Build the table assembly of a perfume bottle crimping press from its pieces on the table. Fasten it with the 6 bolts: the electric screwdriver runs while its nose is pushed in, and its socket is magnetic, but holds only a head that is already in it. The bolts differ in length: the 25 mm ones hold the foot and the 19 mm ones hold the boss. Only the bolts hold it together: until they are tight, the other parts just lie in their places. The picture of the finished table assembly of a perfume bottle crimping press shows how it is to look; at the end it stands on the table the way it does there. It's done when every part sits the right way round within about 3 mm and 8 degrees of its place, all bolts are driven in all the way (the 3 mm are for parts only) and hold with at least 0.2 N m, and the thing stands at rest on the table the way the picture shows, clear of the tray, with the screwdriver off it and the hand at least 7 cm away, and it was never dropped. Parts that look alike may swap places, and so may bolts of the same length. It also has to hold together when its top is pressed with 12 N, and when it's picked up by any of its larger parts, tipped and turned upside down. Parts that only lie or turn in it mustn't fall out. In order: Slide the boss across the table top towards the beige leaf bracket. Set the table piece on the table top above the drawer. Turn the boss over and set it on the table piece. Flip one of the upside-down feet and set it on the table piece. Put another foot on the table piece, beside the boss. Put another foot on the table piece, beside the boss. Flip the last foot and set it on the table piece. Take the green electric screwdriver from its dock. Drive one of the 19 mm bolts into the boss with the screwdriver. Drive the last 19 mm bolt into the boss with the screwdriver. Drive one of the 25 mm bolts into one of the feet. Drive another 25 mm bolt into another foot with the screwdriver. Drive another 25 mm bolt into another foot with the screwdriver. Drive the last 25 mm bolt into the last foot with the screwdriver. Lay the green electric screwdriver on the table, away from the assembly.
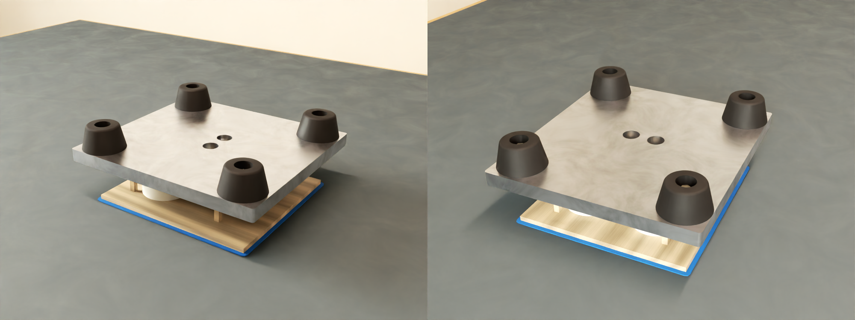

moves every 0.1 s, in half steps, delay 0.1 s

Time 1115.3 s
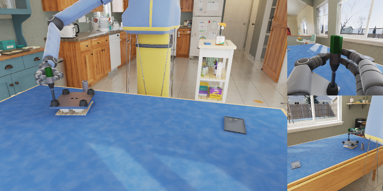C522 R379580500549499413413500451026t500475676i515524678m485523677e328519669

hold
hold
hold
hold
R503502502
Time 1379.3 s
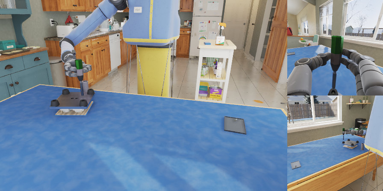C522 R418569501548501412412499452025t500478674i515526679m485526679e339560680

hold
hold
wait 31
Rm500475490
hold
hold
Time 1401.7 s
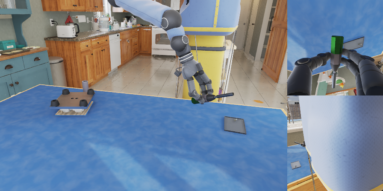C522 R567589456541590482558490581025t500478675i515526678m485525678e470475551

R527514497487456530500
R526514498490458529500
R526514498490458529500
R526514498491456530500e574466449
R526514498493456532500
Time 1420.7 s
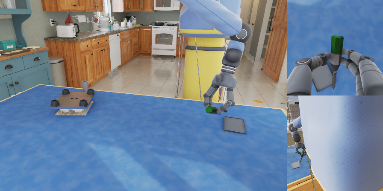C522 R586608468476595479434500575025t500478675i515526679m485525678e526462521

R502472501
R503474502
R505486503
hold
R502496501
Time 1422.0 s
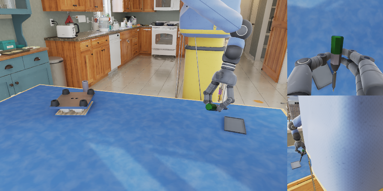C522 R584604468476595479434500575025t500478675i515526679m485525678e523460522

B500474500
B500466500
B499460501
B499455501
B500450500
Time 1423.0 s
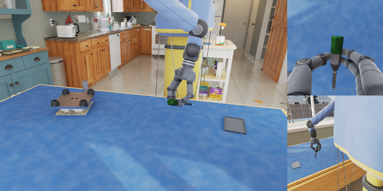C522 R536604484476595479434500575025t500478675i515526679m485525678e476460537

B500439500
B500441501
B499444501
B499447500
B500452500
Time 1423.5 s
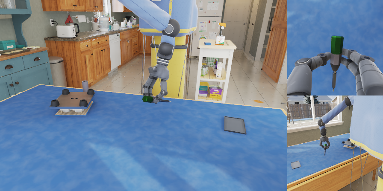C522 R507604493476595479433500575025t500478675i515526679m485525678e447460546

B500457500
B500463500
B500469500
B500476500
B499483500
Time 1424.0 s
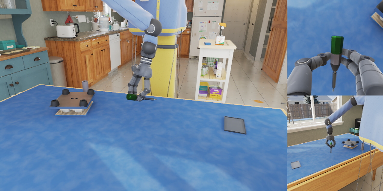C522 R490604498476595479433500575025t500478675i515526679m485525678e431460550

B500491500
hold
hold
hold
hold
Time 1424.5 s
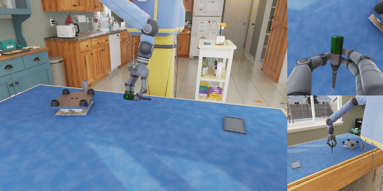C522 R487604499476595479433500575025t500478675i515526679m485525678e427460552

hold
hold
hold
hold
hold
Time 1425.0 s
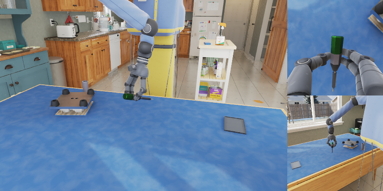C522 R487604499476595479433500575025t500478675i515526679m485525678e426460552

hold
hold
hold
hold
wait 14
R501494503501502498500
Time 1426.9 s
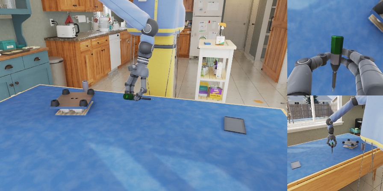C522 R487604499476595479433500575025t500478675i515526679m485525678e427460552

R494490505501514491500
R486486510500526483500
R478484514500536476500
R474482516502544470500
R473482518503546468500
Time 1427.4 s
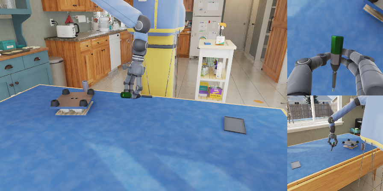C522 R483602502488598484456509589025t500478675i515526679m485525678e410462557

R473482518502546470500
R476482517502546470500
R476482517504546469500
R477482516507546468500e412528554
R477482516509548470500
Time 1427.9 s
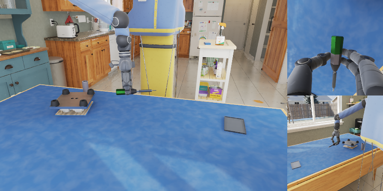C522 R476598506510599488501512599025t500478675i515526679m485525678e384469570

R476482517509548470500
R473482518509546472500
R474482521510546471500
R476482520510546471500
R476484520513546470500
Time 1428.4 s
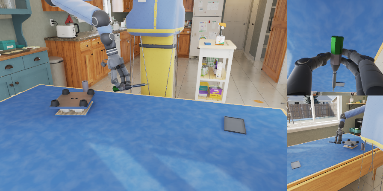C522 R469594511531594487545497589025t500478675i515526679m485525678e364478587

R478484519515546471500t500529485e443532568
R476486517515546471500
R478484519515544471500
R475488522515544471500t500529486
R475482519516544470500
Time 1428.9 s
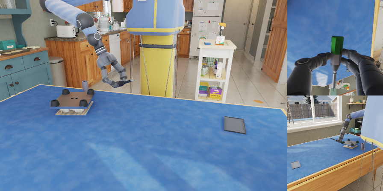C522 R463590516548586483574471561025t500478674i515526679m485526679e350487606

R474484521518544471500m500476491
R474482521519542469500e459526574
R476484520519542469500
R478484519520542470500
R478484519520542470500
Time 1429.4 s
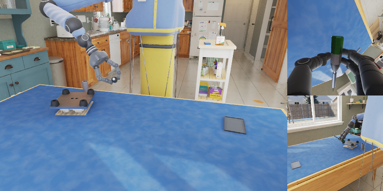C522 R456586521562575475579442521025t500478674i515526679m485526679e339494626

R476484517520540468500
R474486521520540468500
R475484522520540468500
R475484522521538466500
R477484523521538466500e481514574
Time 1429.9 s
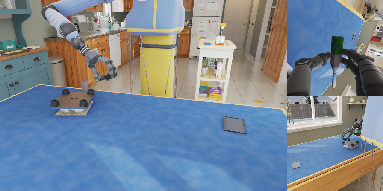C522 R449583525571561464558421480025t500478674i515526679m485526679e333501646

R479484524521538466500
R477482523521536466500
R475484522521536463500
R475482519521536463500
R476484520522534462500
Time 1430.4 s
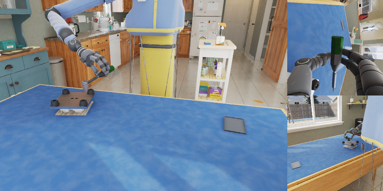C522 R442578531573547450518416448025t500478674i515526679m485526679e329504665

R478482521520534460500
R477482523520532460500
R474484523520532460500
R475482522518532459500e497502557
R477482523518530456500
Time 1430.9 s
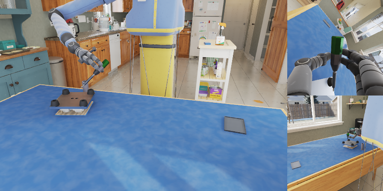C522 R435574536570531436471431434025t500478674i515526679m485526679e328506682

R475482522516530455500
R477484523516528455500
R477482526516526455500
R476482525515526454500
R475482526513526453500
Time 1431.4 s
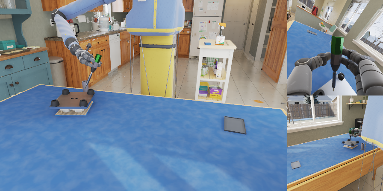C522 R427569541562515423431464437025t500478674i515526679m485526679e328507695

R474482523513526453500e505504535
R475482522512524455500
R480488518508520460500
R491506513504512473500
R498520506501506488500
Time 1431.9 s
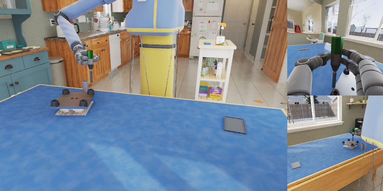C522 R421567546550503413413499450025t500478674i515526679m485526679e329509703

R501516503
R502504501
hold
hold
hold
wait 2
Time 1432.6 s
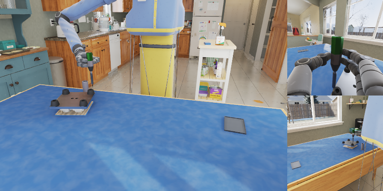C522 R420569546549502413413500451025t500478674i515526679m485526679e330511703

hold
hold
hold
hold
hold
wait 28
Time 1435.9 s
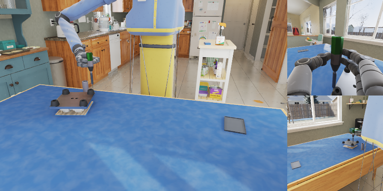C522 R420569546549502413413500451025t500478674i515526679m485526679e330511703

hold
hold
hold
hold
hold
hold
hold
hold
hold
hold
hold
hold
hold
hold
hold
hold
Rt500528487
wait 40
R503496499
R499496497
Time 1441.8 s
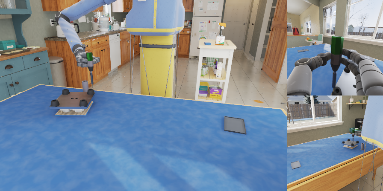C522 R420569546549502413413500451025t500478674i515526679m485526679e330511703

R497498493
R496498492
R495498494
R495498494
R495498494
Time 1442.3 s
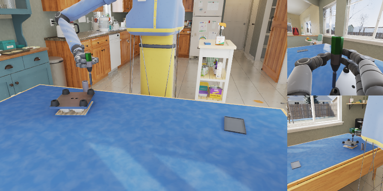C522 R419570544549502413413500451025t500478674i515526679m485526679e330511702

R496498495
R498500496
R499502497
R500504500
R502506501
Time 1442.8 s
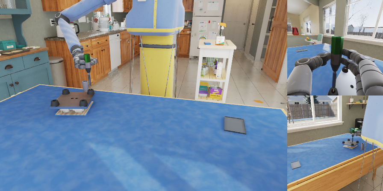C522 R417571543549502413413500451025t500478674i515526679m485526679e331512701

R503506502
hold
hold
hold
hold
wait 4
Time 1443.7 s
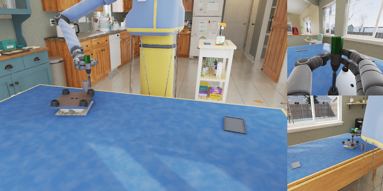C522 R417572543549502413413500451025t500478674i515526679m485526679e331513701

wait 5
R503498499
R503500499
R502502501
R502502501m500475490
R503502502
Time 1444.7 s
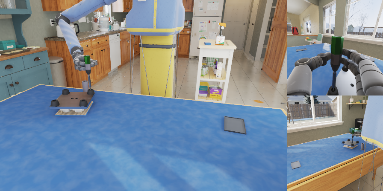C522 R417573543549502413413500451025t500478674i515526679m485526678e331514701

R503502502
R503502502
R504502501
R504504501
R503506502
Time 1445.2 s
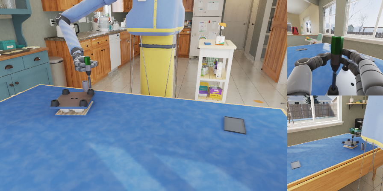C522 R417575543549502413413500451025t500478674i515526679m485525678e332515701

R502506504
R503506502
R503506502
R503506502
R503504502
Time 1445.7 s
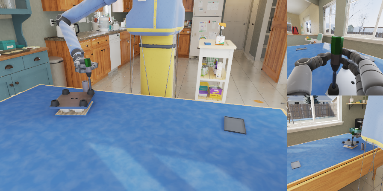C522 R418578543549502413413500451025t500478674i515526679m485526678e332516701

R502502501
R502500501
R502502501
R502504501
R502496501
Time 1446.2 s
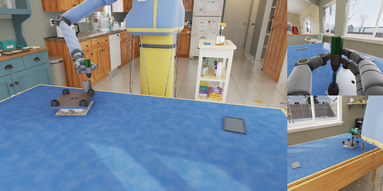C522 R417579543549502413413500451025t500478674i515526679m485525678e333517701

hold
hold
hold
R503496502
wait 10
R502500501
R502502501
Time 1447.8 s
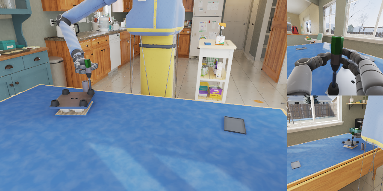C522 R417578543549502413413500451025t500478674i515526679m485525678e333517701

R503504502i500474490
R503504502
R502504501
R502504501
R503504502
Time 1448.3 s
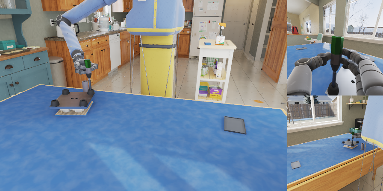C522 R417579543549502413413500451025t500478674i515526679m485525678e333517701

Rm500476491
hold
R501504503
hold
hold
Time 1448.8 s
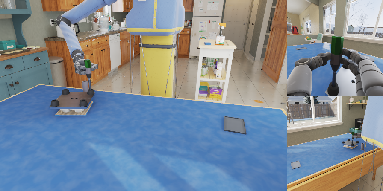C522 R417579543549502413413500451025t500478674i515526679m485525678e333517701

R503504502
hold
hold
hold
hold
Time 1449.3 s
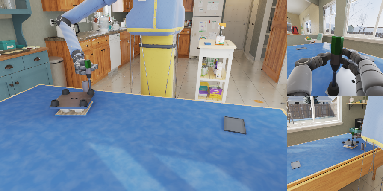C522 R417579543549502413413500451025t500478674i515526679m485525678e333518701

hold
hold
hold
hold
hold
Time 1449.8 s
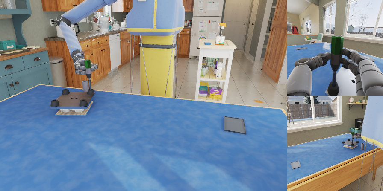C522 R417579543549502413413500451025t500478674i515526679m485525678e333518701

hold
hold
hold
R503504502
hold
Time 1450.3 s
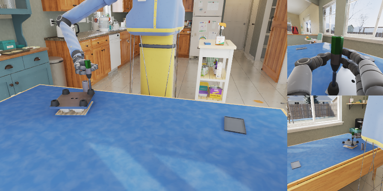C522 R417580543549502413413500451025t500478674i515526679m485525678e333518701

hold
R502502501
hold
hold
R501504503
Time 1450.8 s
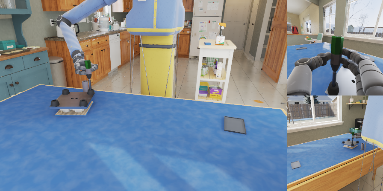C522 R417580543549502413413500451025t500478674i515526679m485525678e333518700

hold
hold
R502504501
hold
hold
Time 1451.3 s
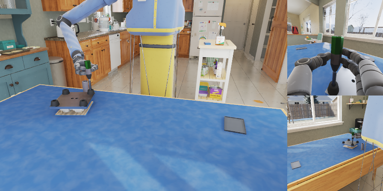C522 R417580543549502413413500451025t500478674i515526679m485525678e333518700

R502504504
hold
hold
R502504501
Rt500527488m500474490
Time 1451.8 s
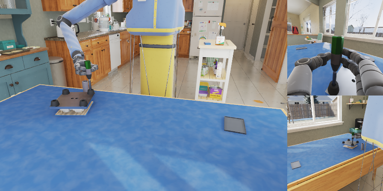C522 R418580543550502413413500450025t500480673i515527679m485527679e333518700

R501506503t500526489i500472489m500473489
Rt500527487m500475490
Ri500474490
Rt500528487
hold
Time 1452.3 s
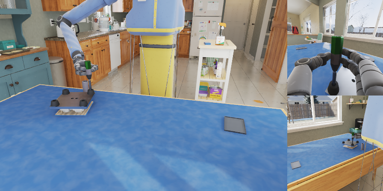C522 R417581543549502413413500451025t500478674i515526679m485526678e333518700

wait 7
R501498503
R501486503
R502474501
R503466499
R503454502
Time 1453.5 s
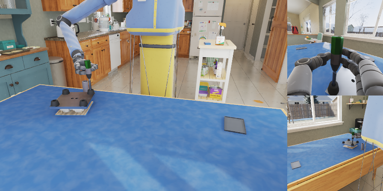C522 R417578543549502413413500451025t500478674i515526679m485525678e332516701

R502446504
R503452502
R502476501
hold
hold
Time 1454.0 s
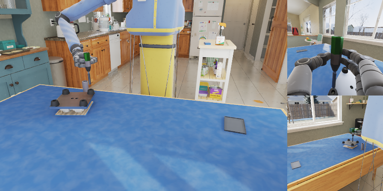C522 R417569543549502413413500451025t500478674i515526679m485525678e330511703

hold
hold
hold
hold
hold
hold
hold
hold
hold
hold
hold
hold
hold
hold
hold
hold
hold
Rm500476491
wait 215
Ri500474490
hold
hold
R514490497505498506500
